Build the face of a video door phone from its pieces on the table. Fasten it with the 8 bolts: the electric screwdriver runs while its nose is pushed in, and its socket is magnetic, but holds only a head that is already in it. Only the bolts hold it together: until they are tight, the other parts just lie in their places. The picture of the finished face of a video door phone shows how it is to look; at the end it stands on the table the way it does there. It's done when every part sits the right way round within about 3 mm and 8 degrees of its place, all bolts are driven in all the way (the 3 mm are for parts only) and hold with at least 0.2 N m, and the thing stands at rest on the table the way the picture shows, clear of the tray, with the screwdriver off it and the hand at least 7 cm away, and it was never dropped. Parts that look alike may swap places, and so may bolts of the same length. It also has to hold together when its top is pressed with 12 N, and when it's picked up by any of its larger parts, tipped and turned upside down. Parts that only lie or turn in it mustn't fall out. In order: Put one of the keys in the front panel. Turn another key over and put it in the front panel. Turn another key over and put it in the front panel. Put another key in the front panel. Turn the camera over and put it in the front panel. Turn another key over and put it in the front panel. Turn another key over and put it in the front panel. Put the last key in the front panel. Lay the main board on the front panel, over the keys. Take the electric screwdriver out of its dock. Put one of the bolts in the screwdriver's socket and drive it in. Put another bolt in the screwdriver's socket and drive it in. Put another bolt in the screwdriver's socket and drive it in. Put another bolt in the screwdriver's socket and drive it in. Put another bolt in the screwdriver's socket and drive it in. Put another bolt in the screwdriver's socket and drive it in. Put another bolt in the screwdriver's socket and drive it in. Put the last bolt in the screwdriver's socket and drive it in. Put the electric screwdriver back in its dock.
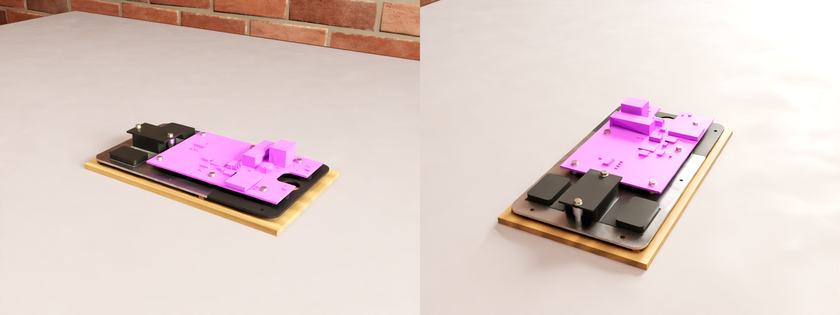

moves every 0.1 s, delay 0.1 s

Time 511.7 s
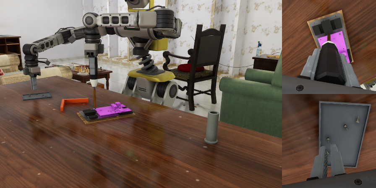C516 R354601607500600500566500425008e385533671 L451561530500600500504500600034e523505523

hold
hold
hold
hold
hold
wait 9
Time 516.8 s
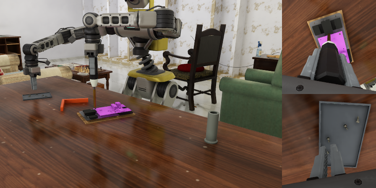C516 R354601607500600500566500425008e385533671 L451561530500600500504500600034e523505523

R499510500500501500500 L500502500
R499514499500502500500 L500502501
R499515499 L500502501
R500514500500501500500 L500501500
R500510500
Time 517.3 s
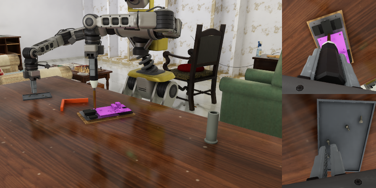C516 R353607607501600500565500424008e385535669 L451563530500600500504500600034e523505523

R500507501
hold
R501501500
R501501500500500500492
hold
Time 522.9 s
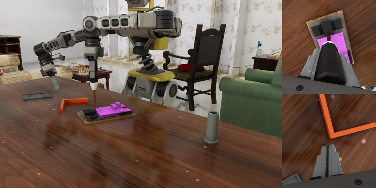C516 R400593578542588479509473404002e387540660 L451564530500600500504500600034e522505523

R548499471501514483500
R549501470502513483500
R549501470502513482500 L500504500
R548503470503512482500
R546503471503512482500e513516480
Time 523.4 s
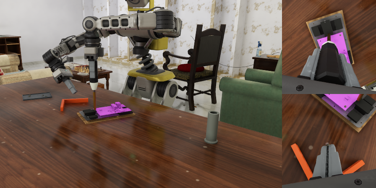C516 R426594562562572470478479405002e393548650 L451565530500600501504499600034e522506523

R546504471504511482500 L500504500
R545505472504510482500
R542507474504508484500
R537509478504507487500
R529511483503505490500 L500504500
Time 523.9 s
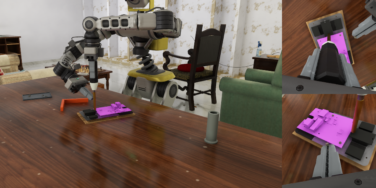C516 R449597548576554463458496409002e403557639 L451565530500600500504500600034e522506523

R522513489501503494500
R513513494500502497500 L500505500
R507511497500501499500
R502509498
R501507499
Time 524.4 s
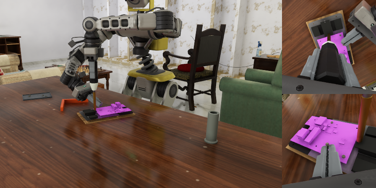C516 R456603544578549461455500411002e409562636 L451565530500600500504500600034e522506523

R500504499
R500503500
hold
hold
hold
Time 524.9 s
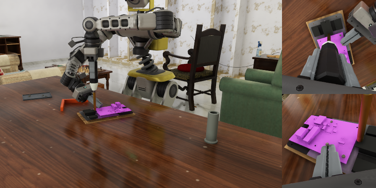C516 R456603544578549461455500411002e409562636 L451565530500600500504500600034e522506523

hold
hold
L500505500
L500504499
hold
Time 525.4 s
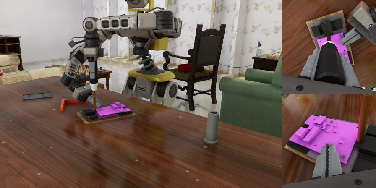C516 R456603544578549461455500411002e409562636 L451565530500600500504500600034e522506523

hold
hold
hold
hold
hold
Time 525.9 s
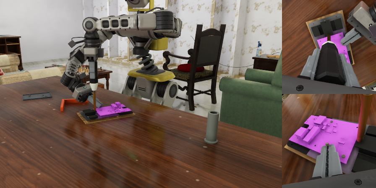C516 R456603544578549461455500411002e409562636 L451565530500600500504500600034e522506523

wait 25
L500502500
L501500500
L500496500
L500491501
R498500501 L499482505
R496496503 L497473510
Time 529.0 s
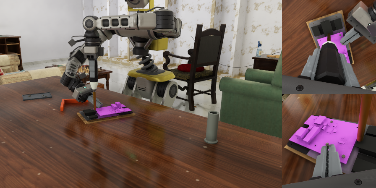C516 R456603544578549461455500411002e409562636 L451562531500600500504500600034e522504523

R494490506500500500500 L495470518
R492485509499499498500 L494468526
R488481516498499495500 L494469535
R486478522496500492500 L493472541
R484479528495500489500 L492477545
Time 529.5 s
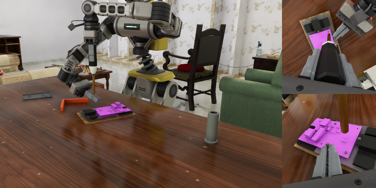C516 R451596549580545461456500410002e405561641 L448547543500600500504500600034e519498525

R484482531494499487500 L492483545e480484512
R486487530494499488500 L493489541
R489492527495500490500 L493493534
R492496520497501493500 L495496524
R494498513498500495500 L497498515
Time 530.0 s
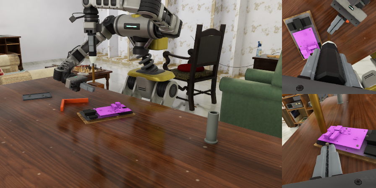C516 R444589565587524457455500411002e402564660 L444541565500600500504500600034e508491532

R497499506499500497500 L499499507
hold
hold
hold
L500499500
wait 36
L500501500
L499504500500499500500
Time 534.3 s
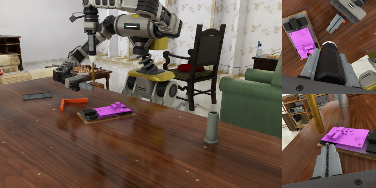C516 R443588567587521456455500411002e402564661 L444541567500600500504500600034e507491532

L497508499500498500500
L496510499500498500500
L498509499
L499506499
L500503500
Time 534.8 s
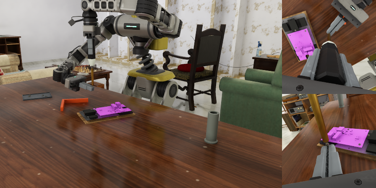C516 R443588567587521456455500411002e402564661 L443546567500600500502500600034e506493532

L500502500
L500501501500506500500
L500501500500514500500
R500498500 L500501500500518500500
L500501500500517500500
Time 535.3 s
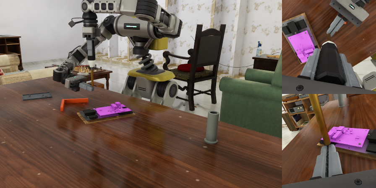C516 R443589567587522456455500411002e402564661 L443547567500600500511500599034e506494532

L501501500500503500500
L501501500500488500500
L500501500500487500500
R500498500 L500500501
hold
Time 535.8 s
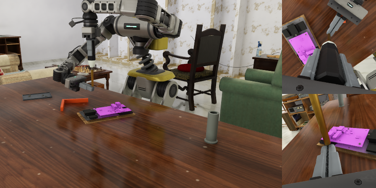C516 R443589567587522456455500411002e402564661 L443547566500600500512500599034e506494532

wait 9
L500500500
L500499501
L501498501
hold
R500501500500500500500 L500499500
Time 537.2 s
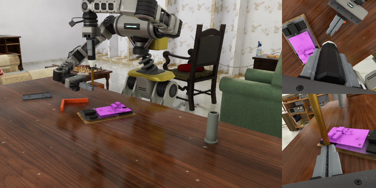C516 R443588567587521456455500411002e402564661 L443546567500600500512500599034e506494532

hold
L500500500
hold
L500500500500497500500
L500500500500490500500
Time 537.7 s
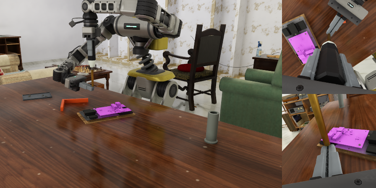C516 R443588567587521456455500411002e402564661 L443547567500600500510500599034e506494532

L500500500500490500500
L500500501500503500500
L500500501500513500500
L500499501500511500500
hold
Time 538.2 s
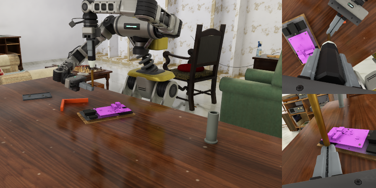C516 R443588567587521456455500411002e402564661 L443547567500600500514500599034e506494532

hold
hold
L500499500
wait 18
R500501500500500500514
R500501500500500500507
hold
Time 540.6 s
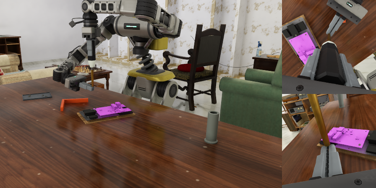C516 R443588567587521456455500411016e402565661 L443547567500600500515500599034e506494532

hold
R500500501
R498499502 L500497500
R494498504501500500500 L500496500
R485498507505501501500 L500495498
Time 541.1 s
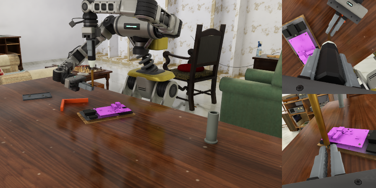C516 R442588567588521457455501411008e402564662 L443546567500600500515500599034e506494532

R476499510510503503500 L500494495
R467501513517505504500 L500496488
R459502516524507505500 L500498480
R451504517531510507500 L499503470
R447506518535514509500 L498507462
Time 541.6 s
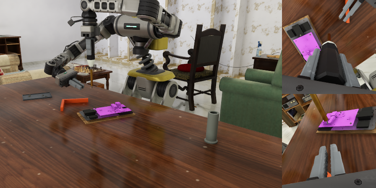C516 R423589575580543459445527421008e394553667 L442546558500600500515500599034e509495530

R445507519535517510500 L498512456
R444506519534519511500 L499514453
R444506519532522512500 L499515454
R444507519531524513500 L498514456
R445508520528526514500 L497515463
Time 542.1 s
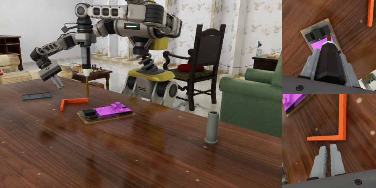C516 R397592584558576470419548466008e388541668 L441553537500600500515500599034e513500527

R446506520526527515500 L497515470
R445507520524529516500 L498514480
R445508520521530517500 L499511489
R448509519517529517500 L500508495
R453509517515527517500 L501505498
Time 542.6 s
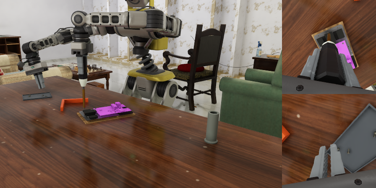C516 R365597596519598489409521536008e385532666 L440561525500600500515500599034e513505526

R462509514511522514500 L501502500
R472509510507517511500
R483508506504510507500
R492506502502505504500
R497503501
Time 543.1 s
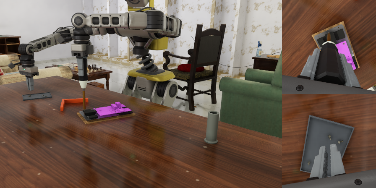C516 R351601600500600500421500561008e385531663 L441561525500600500515500599034e513506526

hold
hold
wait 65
R500501500 L500499500
R500504500500501500500 L501500499
R500508500 L501501499
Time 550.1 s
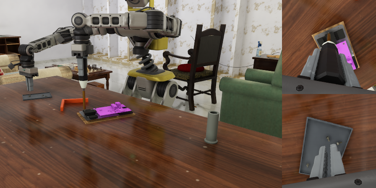C516 R351602601500600500421500561008e385532663 L441561525500600500515500599034e513506526

R500512501500502500500 L501502499
R500515501500502500500 L500502500
R500514500500502500500
R500512500 L500501501
R500508500
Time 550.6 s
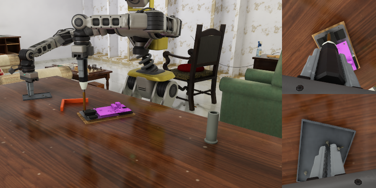C516 R351608601500600500423500564008e386534662 L441563524500600500515500599034e513506526

R500504500 L500499500
R500502500
hold
hold
R500500500500500500492
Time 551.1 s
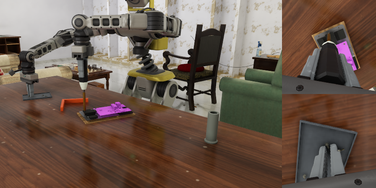C516 R351610601500600500423500564008e386535661 L441563524500600500515500599034e513507526

hold
hold
hold
hold
hold
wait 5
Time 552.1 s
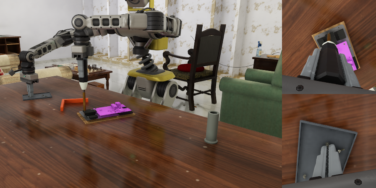C516 R351610601500600500423500564002e386535661 L441563524500600500515500599034e513507526

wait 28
R500497500 L500499500
R500493500 L500500500
R504487499499498499500 L500501500e500497501
R509483496498496498500e497491505 L501501500
R517481491497491496500 L501501500
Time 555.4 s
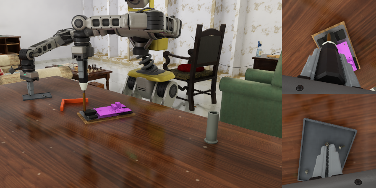C516 R352606600501600499422501562002e385534662 L441564524500600500515500599034e513506526

R526481485496487494500 L500502500
R536484481494482491500 L500503500
R543486477491478490500 L500504500
R548489475489476489500
R550491473488476489500 L500504500
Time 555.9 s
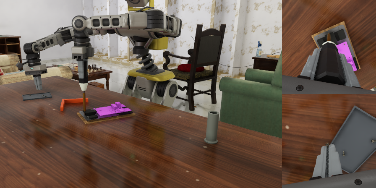C516 R372597590518598489407521530002e385532663 L441564524500600500515500599034e513505526

R551492472487476490500
R551494472487476491500 L500504499
R550495473485477491500 L501504499
R550497473484478491500
R550498473483478492500 L500504500
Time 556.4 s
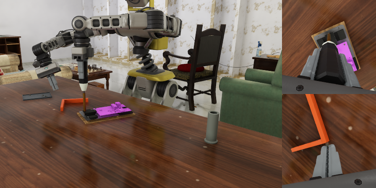C516 R396593577539589478408537486002e386536660 L441564524500600501515500599034e513506526

R551499473482478493500
R551500473480479493500 L500504500
R550501474479480494500
R548502474479481494500
R547503473478482495500 L500504499
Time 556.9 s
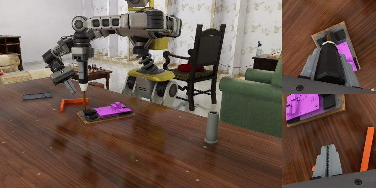C516 R426593561561572468430531436002e393548650 L441564524500600500515500599034e513506526

R546505473478484495500
R546506475478485496500 L500505500
R543507478479487496500
R537509481482489497500
R529511485487492498500
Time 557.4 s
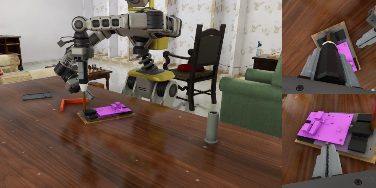C516 R449597548575553462451506413002e404559641 L441565524500600500515500599034e513506526

R522512489492495499500 L500504499
R514512493496498499500
R507512495 L500505500
R503509497
R501506499
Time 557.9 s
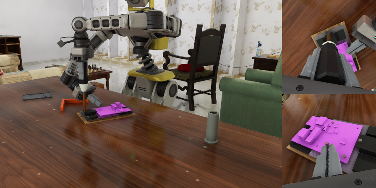C516 R456602544578549461455500411002e410563637 L441565524500600500515500599034e513506526

R500504500500500501500 L500504499
R499503500
hold
hold
hold
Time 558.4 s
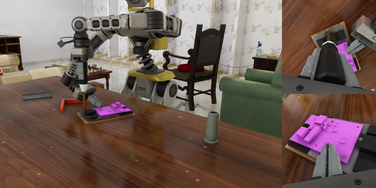C516 R456603544578549461455500411002e411563637 L441565524500600500515500599034e513506526

hold
hold
hold
hold
hold
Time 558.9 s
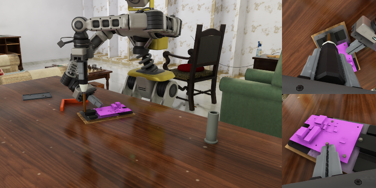C516 R456603544578549461455500411002e411563637 L441565524500600500515500599034e513506526

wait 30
L500503499
L500501499
L500497500
L500491500
R499501500 L501483504
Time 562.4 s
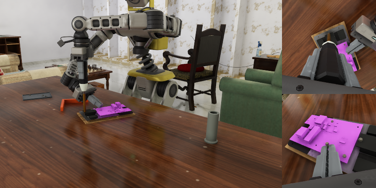C516 R456603544578549461455500410002e411563637 L441565525500600500515500599034e513506526

R497499501 L501473510
R494494504500500500500 L502470519
R492487508499500498500 L503469528
R490483514498499496500 L504470536
R486481521497499493500 L503472543
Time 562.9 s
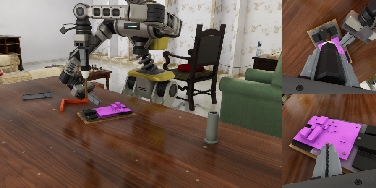C516 R453600547578548461455500410002e409563639 L442551534500600500515500599034e514500526

R484480527496499490500 L503477548
R485481532495500488500e488505535 L503482550
R487484532494500488500 L503487547
R488489528495500489500 L503491541
R490493522496500491500 L502495532
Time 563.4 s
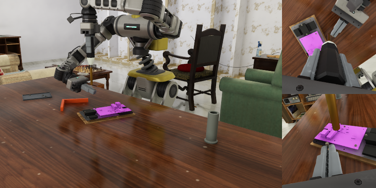C516 R445590563586528457456500410002e403565658 L444541560500600500515500599034e509492531

R493497515497500494500 L501498522
R496499508498500497500 L500499512
R499500503 L500499505
hold
hold
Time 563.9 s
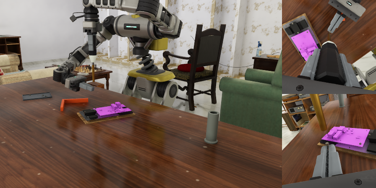C516 R443589567587521456455500410002e403566662 L444541567500600500515500599034e507491532

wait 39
L500500500
L498503501500501500500
L497507502
L497510502500502500500
L498510501
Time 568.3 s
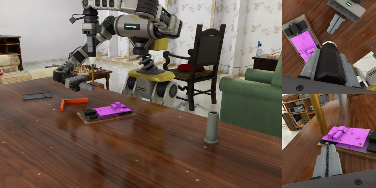C516 R443589567587521456455500410002e403566662 L443543567500600500516500599034e506492532

L499508501
L499504501
L500502500
L500501500500506500500
L501501500500513500500
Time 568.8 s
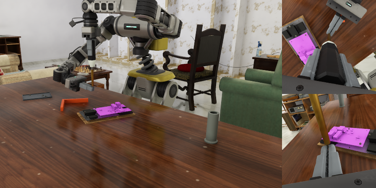C516 R443589567587522457456500410002e403566662 L443547567500600500520500598034e506494532

L500501501500518500500
L500501500500518500500
R500498500 L500501500500506500500
L500501500500490500500
L500500500500486500500
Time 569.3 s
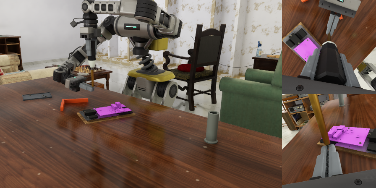C516 R443589567587522457455500410002e403566662 L443547567500600500534500594034e505495532

L500499500
hold
hold
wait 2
R500499500500500499500
hold
